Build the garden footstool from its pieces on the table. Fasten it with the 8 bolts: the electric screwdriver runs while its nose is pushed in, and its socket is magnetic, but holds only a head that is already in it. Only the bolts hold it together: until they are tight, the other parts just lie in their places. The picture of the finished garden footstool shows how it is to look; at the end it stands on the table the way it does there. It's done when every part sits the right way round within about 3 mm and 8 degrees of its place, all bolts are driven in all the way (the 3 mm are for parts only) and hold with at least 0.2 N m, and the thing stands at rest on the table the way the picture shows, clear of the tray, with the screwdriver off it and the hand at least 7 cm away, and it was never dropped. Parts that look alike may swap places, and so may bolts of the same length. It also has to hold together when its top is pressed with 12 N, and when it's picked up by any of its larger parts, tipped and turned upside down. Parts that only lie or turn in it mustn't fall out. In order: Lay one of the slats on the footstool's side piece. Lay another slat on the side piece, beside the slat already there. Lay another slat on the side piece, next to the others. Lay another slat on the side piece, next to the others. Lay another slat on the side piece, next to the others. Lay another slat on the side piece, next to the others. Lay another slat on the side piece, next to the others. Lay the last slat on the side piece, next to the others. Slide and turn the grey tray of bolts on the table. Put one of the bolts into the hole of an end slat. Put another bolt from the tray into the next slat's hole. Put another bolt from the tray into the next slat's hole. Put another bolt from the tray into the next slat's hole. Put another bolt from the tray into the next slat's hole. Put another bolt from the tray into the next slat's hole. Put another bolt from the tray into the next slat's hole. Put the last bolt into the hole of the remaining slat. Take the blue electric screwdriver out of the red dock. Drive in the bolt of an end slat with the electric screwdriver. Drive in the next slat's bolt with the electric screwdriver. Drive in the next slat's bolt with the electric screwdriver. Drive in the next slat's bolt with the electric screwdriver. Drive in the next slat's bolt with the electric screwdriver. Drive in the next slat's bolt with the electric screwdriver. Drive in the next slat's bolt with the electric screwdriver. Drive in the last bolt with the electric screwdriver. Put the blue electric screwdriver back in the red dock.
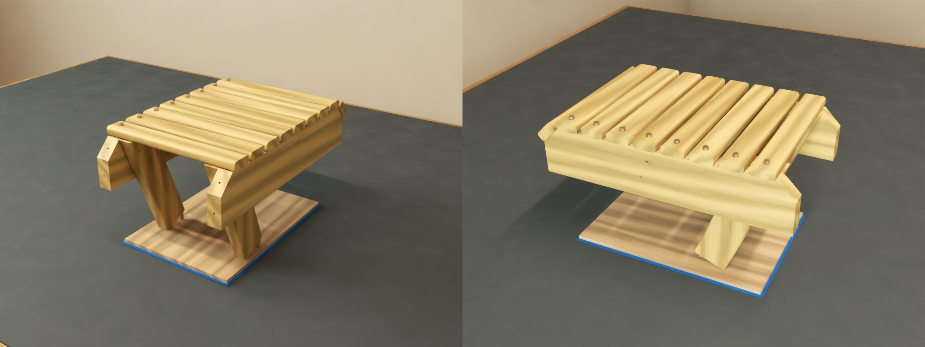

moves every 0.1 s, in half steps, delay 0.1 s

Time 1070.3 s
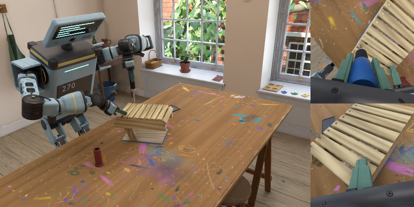C523 R450668611569560540551500414000e354621541 L460631649510599502512500401036e480591720

hold
L500508498
hold
hold
hold
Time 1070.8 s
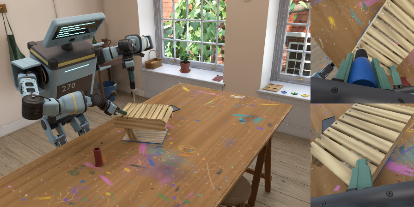C523 R450668611569560540551500414000e354621541 L460632649510599502512501401036e480591720

hold
hold
hold
L502508500
hold
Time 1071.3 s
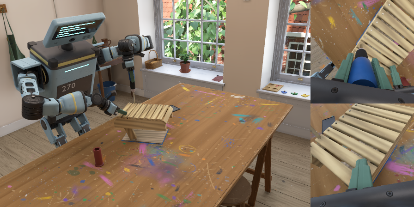C523 R450668611569560540551500414000e354621541 L460632649510599502512501401036e480591720

hold
L500506500
hold
L500508500
hold
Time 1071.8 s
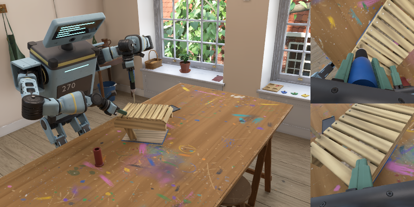C523 R450668611569560540551500414000e354621541 L460632649510599502512500401036e480591720

hold
hold
L500508500
hold
hold
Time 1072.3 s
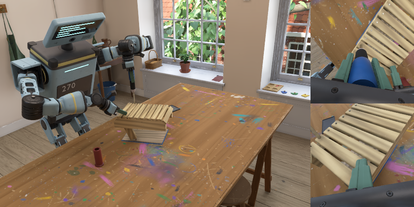C523 R450668611569560540551500414000e354621541 L460632649510599502512500401036e480591720

hold
hold
L500508500
hold
hold
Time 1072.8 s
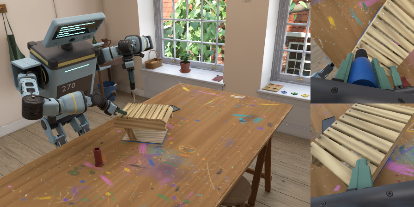C523 R450668611569560540551500414000e354621541 L460632649511599502512500401036e480592720

hold
hold
L502508500
hold
hold
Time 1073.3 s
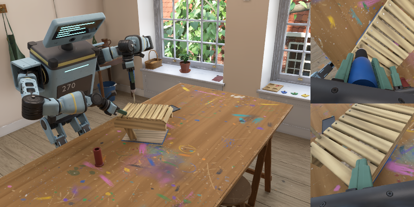C523 R450668611569560540551500414000e354621541 L460633649510599502512500401036e480592720

L500508498
hold
hold
L500508500
hold
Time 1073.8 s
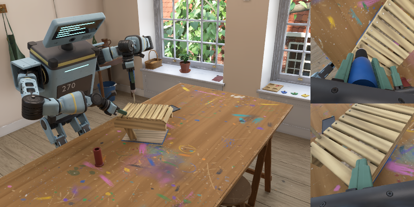C523 R450668611569560540551500414000e354621541 L460633649510599502512501401036e480592720

L500510500
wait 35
L500506500
L500500500
R500500498 L500490500
R500496500 L498480500
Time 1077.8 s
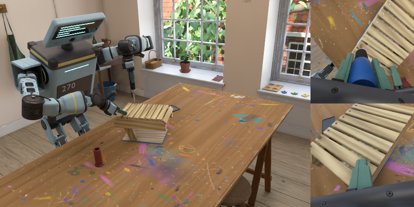C523 R450668611569560540551500414000e354621541 L460632649510599502512500401036e480591720

R496490501 L490470500e496480499
R487486504 L479466502
R473492505 L466476505
R462502509 L459488510
R468504508 L466490507
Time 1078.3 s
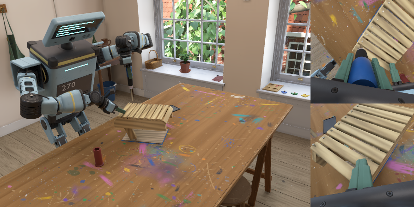C523 R446666612569561540550500414000e350620540 L455626650510599502512500401036e479587719

R480508506e491512492 L474494505
R491510504 L487498504e498492500
R498510502
R500504500 L500494500
hold
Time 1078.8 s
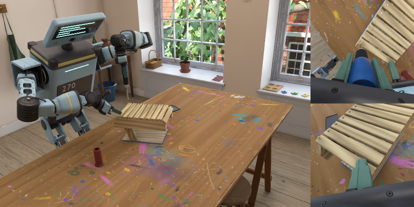C523 R442668613569560540551500414000e349622539 L450625651510599502512501401036e478585718

R498504500
hold
R500504500
hold
hold
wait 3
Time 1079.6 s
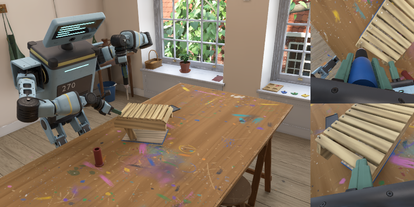C523 R442668613569560540550500414000e348623539 L450625651510599502512500401036e479586718

hold
hold
hold
hold
hold
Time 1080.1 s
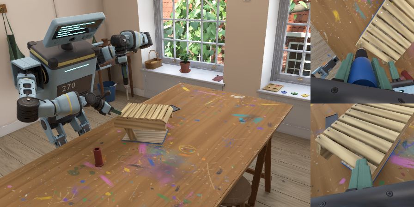C523 R442668613569560540550500414000e348623539 L450625651510599502512500401036e479586718

hold
hold
hold
hold
hold
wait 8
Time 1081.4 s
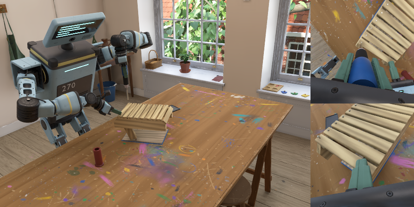C523 R442668613569560540550500414000e348623539 L450625651510599502512500401036e479586718

hold
hold
hold
hold
hold
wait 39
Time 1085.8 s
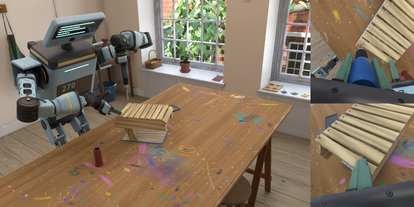C523 R442668613569560540550500414000e348623539 L450625651510599502512500401036e479586718

hold
hold
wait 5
L502502498
L506506499
L508508500
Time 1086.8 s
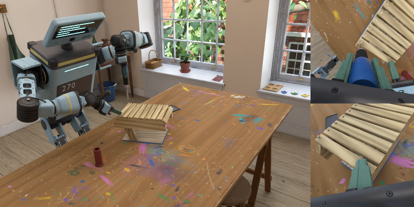C523 R442668613569560540550500414000e348623539 L450626651510599502512500401036e479586718

L506506499
L506506499
L506506499
L502506500
L500508500
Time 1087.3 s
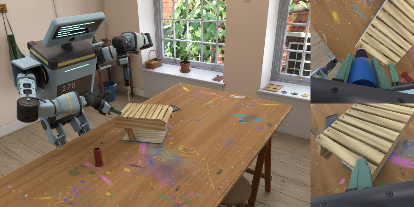C523 R442668613569560540550500414000e348623539 L452628651510599502512500401036e479588719

L500508500
L500506500
L500504500
L500504500
L500506500
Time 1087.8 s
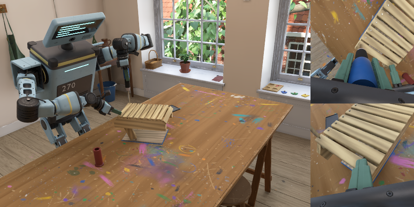C523 R442668613569560540550500414000e348623539 L452630651510599502512500401036e479589719

L500508500
L500508500
hold
L502506498
L504508499
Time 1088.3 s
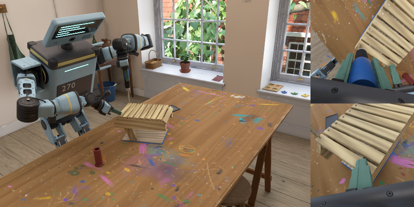C523 R442668613569560540550500414000e348623539 L452630651510599502512501401036e479589719

hold
hold
L504508503
L504508501
hold
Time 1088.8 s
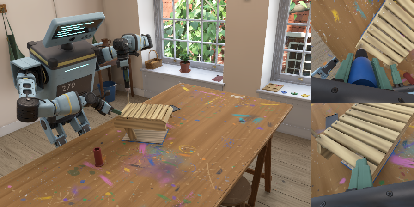C523 R442668613569560540550500414000e348623539 L452631651509600503512502401036e479589719

L500508498
L500510500
hold
L505510503
R502502498500500500500 L502500498498500500500
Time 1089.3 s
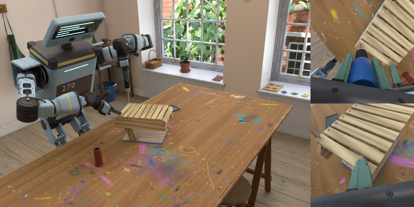C523 R442668613569560540550500414000e348623539 L452631651509600502512501401036e479589719

L501500496498500500500
hold
L498504498
hold
hold
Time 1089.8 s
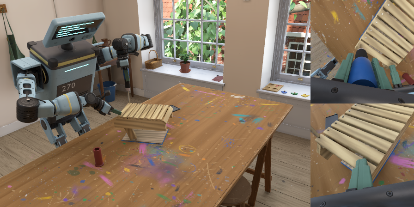C523 R442668613569560540550500414000e348623539 L452630651510599502512501401036e479589719

hold
hold
hold
hold
hold
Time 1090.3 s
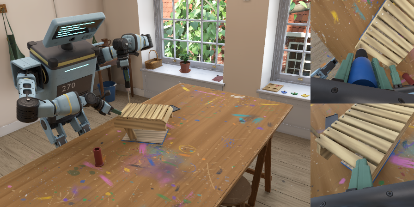C523 R442668613569560540550500414000e348623539 L452630651510599502512501401036e479589719

L500500500500500500500
L500498500
L502496500
L502492502
hold
L500492500
hold
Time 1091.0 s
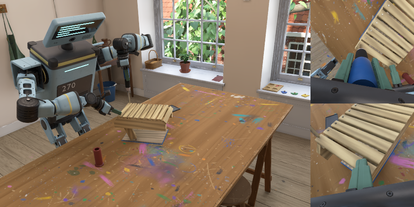C523 R442668613569560540550500414000e348623539 L452629651510599502512501401036e479589719

hold
hold
hold
hold
hold
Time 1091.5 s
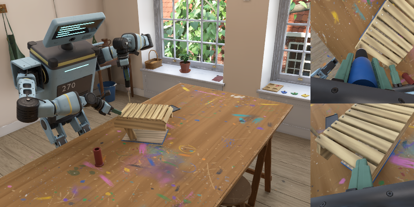C523 R442668613569560540550500414000e348623539 L452629651510599502512501401036e479589719

hold
hold
hold
hold
hold
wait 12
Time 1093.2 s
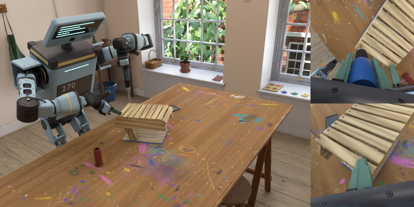C523 R442668613569560540550500414000e348623539 L452629651510599502512501401036e479589719

hold
hold
hold
hold
hold
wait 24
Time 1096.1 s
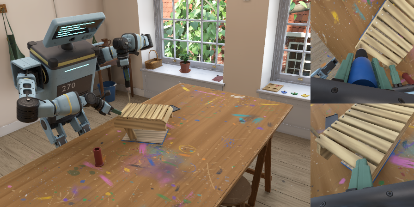C523 R442668613569560540550500414000e348623539 L452629651510599502512501401036e479589719

hold
hold
hold
hold
hold
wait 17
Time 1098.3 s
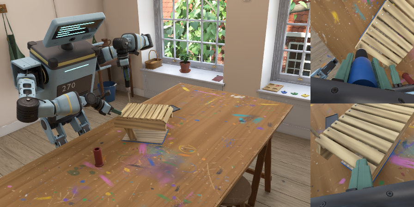C523 R442668613569560540550500414000e348623539 L452629651510599502512501401036e479589719

hold
hold
hold
hold
hold
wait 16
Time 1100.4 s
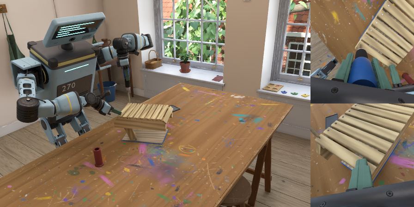C523 R442668613569560540550500414000e348623539 L452629651510599502512501401036e479589719

hold
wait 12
L498498500
hold
L498498498
hold
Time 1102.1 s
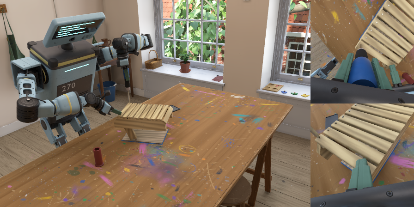C523 R442668613569560540550500414000e348623539 L452629651510599502512501401036e479589719

hold
hold
hold
hold
hold
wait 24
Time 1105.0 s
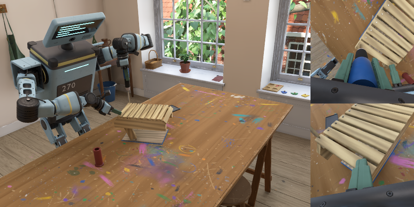C523 R442668613569560540550500414000e348623539 L452629651510599502512501401036e479589719

hold
hold
hold
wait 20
L500500500
L498504500
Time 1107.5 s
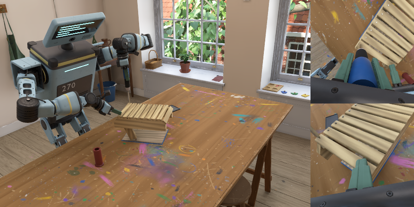C523 R442668613569560540550500414000e348623539 L452629651510599502512501401036e479589719

L498506500
L500506498
L500504498
L500506500
L500506500
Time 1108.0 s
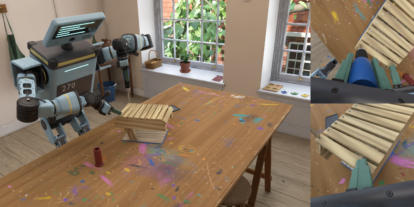C523 R442668613569560540550500414000e348623539 L452631651511599502512501401036e479589719

L500506500
hold
L498506498
L500508498
L500508500
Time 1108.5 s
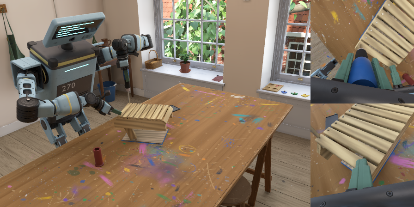C523 R442668613569560540550500414000e348623539 L452631651511599502512501401036e479589718

hold
hold
L500508498
hold
hold
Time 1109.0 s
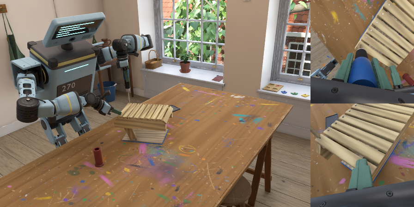C523 R442668613569560540550500414000e348623539 L452631651511599502512501401036e480590718

L500508500
hold
hold
hold
hold
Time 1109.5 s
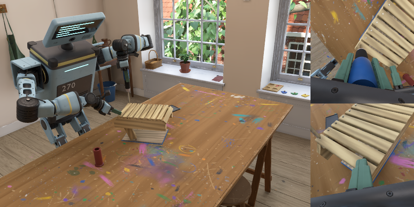C523 R442668613569560540550500414000e348623539 L452632651511599502512501401036e480590718

L500508500
hold
L500508500
hold
L500508500
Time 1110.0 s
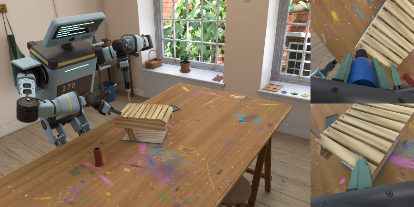C523 R442668613569560540550500414000e348623539 L452632651511599502512501401036e480590719

hold
hold
hold
L500508500
hold
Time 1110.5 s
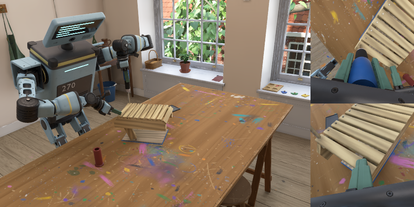C523 R442668613569560540550500414000e348623539 L452632651511599502512501401036e480590719

hold
L500508500
hold
hold
L500508500
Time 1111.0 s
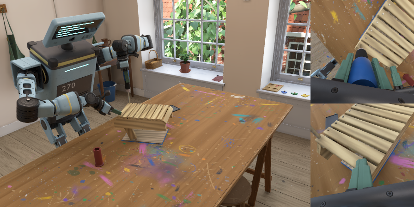C523 R442668613569560540550500414000e348623539 L452632651511599502512501401036e480590719

hold
L500508500
hold
hold
L500508498
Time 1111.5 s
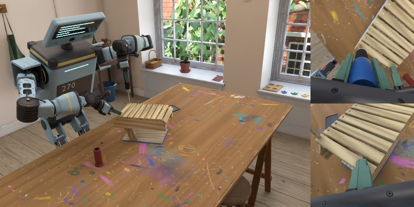C523 R442668613569560540550500414000e348623539 L452632651511599502512501401036e480590719

hold
hold
L500508500
hold
L500508500
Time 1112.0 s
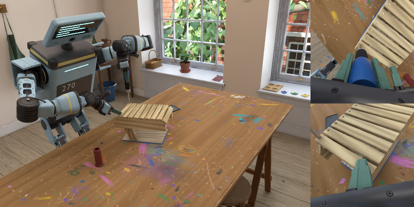C523 R442668613569560540550500414000e348623539 L452633651511599502512501401036e480590719

L500510498
hold
hold
hold
hold
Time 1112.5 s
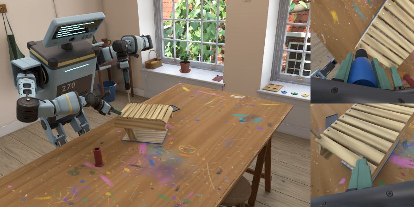C523 R442668613569560540550500414000e348623539 L452633651510599502512501401036e480590718

hold
L500510500
hold
L500512498
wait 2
L500512500
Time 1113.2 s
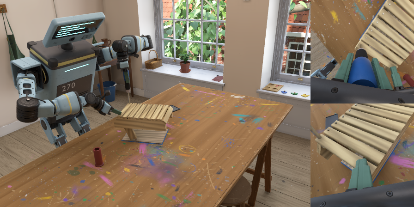C523 R442668613569560540550500414000e348623539 L452633651511599502512501401036e480590718

hold
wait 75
R502500500
R502496500 L500508500
R502490500 L500500500
R500480500 L498490500
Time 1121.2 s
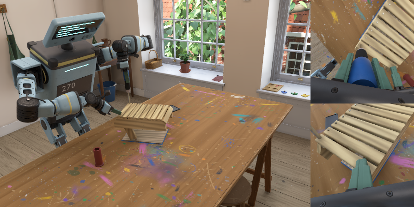C523 R442667613569560540550500414000e348622539 L452632651510599502512501401036e480590719

R498472500 L498482500
R500468500 L498470500
R500470500 L500462498
R500478500 L500468500
R502486500 L500474500
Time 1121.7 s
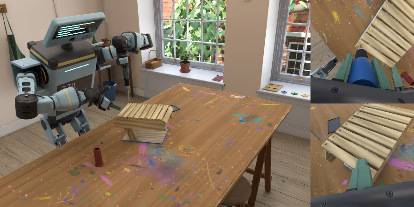C523 R442660613569560540550500414000e348618538 L452624651510599502512501401036e479587718

L500482500
L500490500
L500494500
Le497494504
Re502492500
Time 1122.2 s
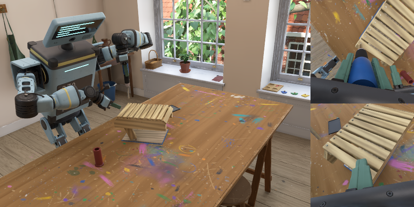C523 R442660613569561540550500414000e349618538 L452624651510600502512501401036e478585718

Le500500502
Re497486504
Le504512499
Re497490504
Le504512499
